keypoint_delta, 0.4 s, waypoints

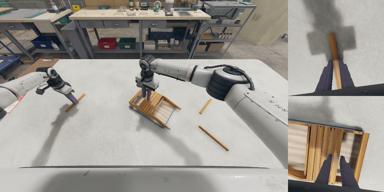R 17 514 393, 0 100 0, -82 1 57, 23. L -502 578 399, 0 100 0, -92 0 40, 17. Base. Head 0 52. Camera 590, 0 79 62, 100 0 0

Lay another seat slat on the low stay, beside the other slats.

R500498500 L500497500505500498495500502 B500500500 E500501
